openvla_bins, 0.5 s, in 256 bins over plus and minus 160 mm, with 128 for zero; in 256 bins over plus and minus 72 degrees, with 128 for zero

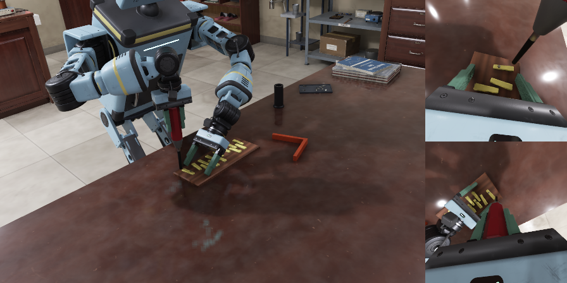R -115 -49 1239, 8 87 48, -92 25 -31, 33. L -51 83 1321, -48 86 -16, -72 -28 64, 89. Base. Camera 731, -8 -87 -48

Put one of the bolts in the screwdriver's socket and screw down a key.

128 134 132 128 128 128 1 128 128 128 128 128 128 207 128 128 128
